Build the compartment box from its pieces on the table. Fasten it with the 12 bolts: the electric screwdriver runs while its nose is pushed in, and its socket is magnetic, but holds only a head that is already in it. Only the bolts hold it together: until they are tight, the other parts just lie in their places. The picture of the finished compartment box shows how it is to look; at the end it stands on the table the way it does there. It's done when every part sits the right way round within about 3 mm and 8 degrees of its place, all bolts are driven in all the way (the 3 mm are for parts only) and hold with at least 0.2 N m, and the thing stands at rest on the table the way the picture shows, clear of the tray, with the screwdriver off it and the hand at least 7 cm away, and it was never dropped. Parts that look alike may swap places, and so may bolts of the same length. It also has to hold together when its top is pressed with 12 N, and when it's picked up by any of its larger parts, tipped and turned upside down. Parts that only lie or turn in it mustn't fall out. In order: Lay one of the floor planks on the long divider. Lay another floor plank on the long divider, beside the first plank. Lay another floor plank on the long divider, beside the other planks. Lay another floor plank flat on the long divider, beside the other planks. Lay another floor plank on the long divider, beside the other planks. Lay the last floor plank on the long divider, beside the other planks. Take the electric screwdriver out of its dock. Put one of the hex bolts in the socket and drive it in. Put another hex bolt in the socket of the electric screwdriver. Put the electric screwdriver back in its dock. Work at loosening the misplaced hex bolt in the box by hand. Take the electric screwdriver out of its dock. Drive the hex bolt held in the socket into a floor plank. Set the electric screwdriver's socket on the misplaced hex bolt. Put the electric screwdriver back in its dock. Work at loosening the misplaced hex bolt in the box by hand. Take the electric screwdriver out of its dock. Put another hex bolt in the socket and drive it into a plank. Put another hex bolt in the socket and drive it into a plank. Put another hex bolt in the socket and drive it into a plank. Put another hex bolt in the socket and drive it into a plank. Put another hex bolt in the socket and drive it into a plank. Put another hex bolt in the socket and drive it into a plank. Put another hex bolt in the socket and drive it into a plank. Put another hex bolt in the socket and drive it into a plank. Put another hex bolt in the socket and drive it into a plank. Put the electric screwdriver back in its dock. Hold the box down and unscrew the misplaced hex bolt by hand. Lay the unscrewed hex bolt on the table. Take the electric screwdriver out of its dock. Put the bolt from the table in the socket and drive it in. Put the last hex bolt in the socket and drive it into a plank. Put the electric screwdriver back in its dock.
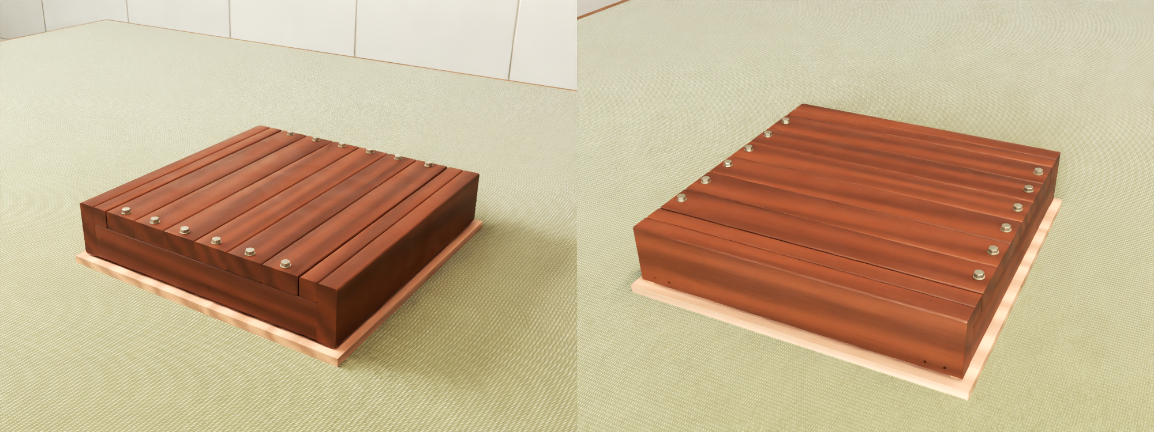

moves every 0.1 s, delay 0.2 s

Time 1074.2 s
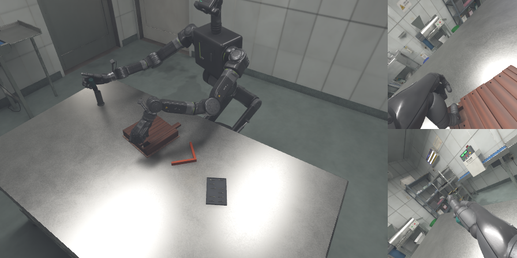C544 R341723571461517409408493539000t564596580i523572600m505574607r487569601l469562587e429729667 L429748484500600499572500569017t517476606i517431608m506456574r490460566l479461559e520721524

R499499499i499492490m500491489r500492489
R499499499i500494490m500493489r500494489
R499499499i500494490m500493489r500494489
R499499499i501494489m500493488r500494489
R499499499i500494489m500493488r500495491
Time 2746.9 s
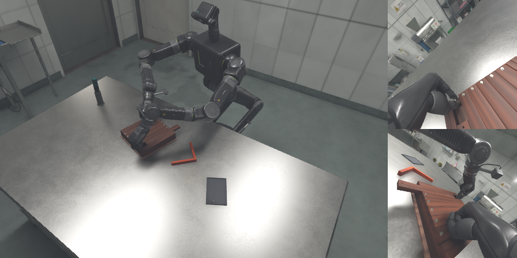C544 R433759532500593464496464407000t534568598i521543563m505540564r490538559l478537555e418716648 L426755479500600500576500565000t513464625i518449626m506455569r490458561l478460556e520723514

Lt502503499i499493500
Lt500502500i500494500
Lt495501500i504497499
Lt491498500i508501500
Lt490495500i509504500
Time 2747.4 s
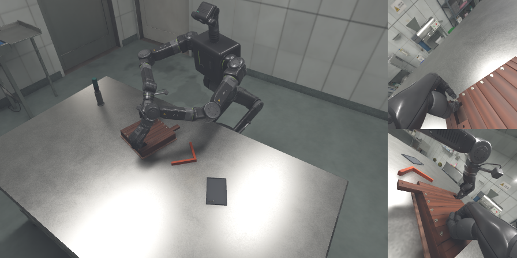C544 R433759532500593464496464407000t534568598i521543563m505540564r490538559l478537555e418716648 L426754480500600500576500565003t516467624i516443626m506455569r490458561l478460556e520722514

Lt494494500i505505500
L500499500t500492500i500507499
Lt505490498i496510497
Lt507490498i495512497
Lt507495499i496506498
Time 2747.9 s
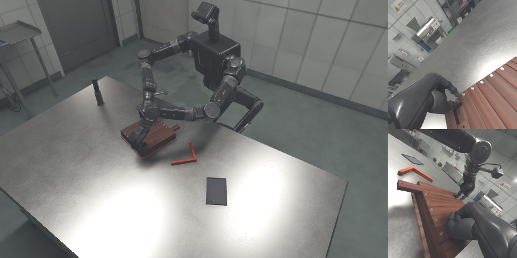C544 R433759532500593464496464407000t534568598i521543563m505540564r490538559l478537555e418716648 L426754479500600500576500565000t508463626i526445626m506455569r490458561l478460556e520722514

Lt507495499i497505498
Lt507494498
Lt507493497i498506497
Lt507492497
Lt507491497i497507497
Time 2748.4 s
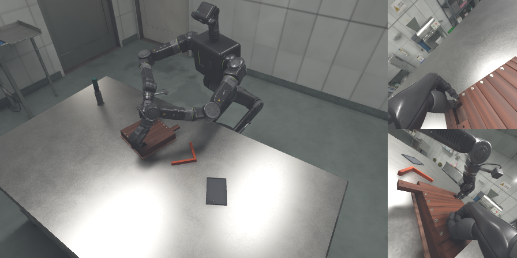C544 R433759532500593464496464407000t534568598i521543563m505540564r490538559l478537555e418716648 L426755480500600500576500565000t510462625i521448626m506455569r490458561l478460556e520722514

Li498508497
Lt506490497
hold
Lt501501500i499498500
Rt499489509 Lt500504500i499495500
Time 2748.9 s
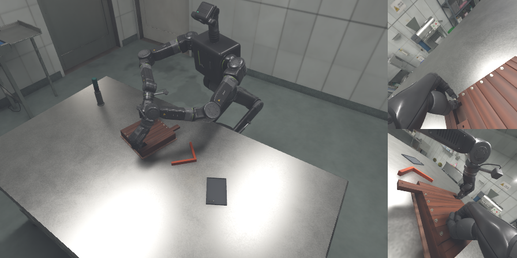C544 R433759532500593464496464407000t534568598i521543563m505540564r490538559l478537555e418716648 L426755480500600500576500565000t515463625i517447626m506455569r490458561l478460556e520723514

Lt500504500i499495500
Lt497502499i503497500
Lt493499499i507500500
Lt490496500i509504500
Lt491495500i507505500
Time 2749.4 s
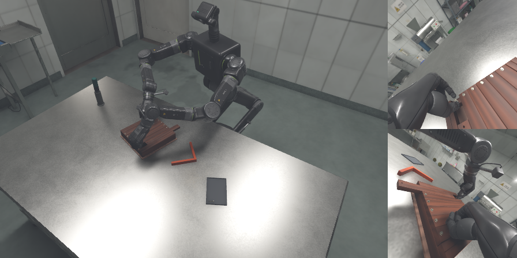C544 R433759532500593464495464407000t534568598i521543563m505540564r490538559l478537555e418716648 L426754480500600500576500565004t515467625i517442626m506455569r490458561l478460556e520722514

Rt498489509 Lt498494500i502506499
Lt504491499i497508498
Lt507490498i495511497
Lt508494499i496508498
hold
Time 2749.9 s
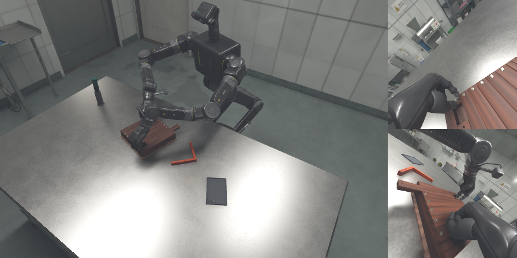C544 R433759532500593464496464407000t534568598i521543563m505540564r490538559l478537555e418716648 L426754479500600500576500565000t508461625i525446626m506455569r490458561l478460556e520722514

Lt507494499i497505498
Lt506493498i497506497
Lt506492497
Lt507491497i498507497
Lt507491497i498508497
